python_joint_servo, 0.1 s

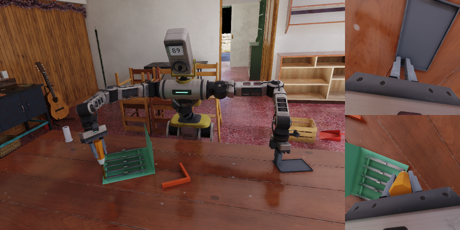R joints 99 34 -97 48 -71 83 130, 615 -269 909, 12 23 -96, 90 -44 1, 33. L joints 41 94 -58 97 -89 73 109, 331 524 775, 0 0 -100, 96 26 0, 12. Torso joints 302. Base. Camera 1347 304 1417, -89 -27 -37, -26 96 -6
right.servo_j([1.723, 0.586, -1.695, 0.839, -1.245, 1.453, 2.269])
right.gripper.move(0.033)
left.servo_j([0.716, 1.643, -1.006, 1.689, -1.551, 1.278, 1.898])
left.gripper.move(0.012)
torso.move(0.302)
base.move(0.000, 0.000, 0.000)

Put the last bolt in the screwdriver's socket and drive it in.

right.servo_j([1.725, 0.586, -1.695, 0.840, -1.245, 1.454, 2.270])
right.gripper.move(0.023)
left.servo_j([0.715, 1.644, -1.007, 1.689, -1.550, 1.276, 1.896])
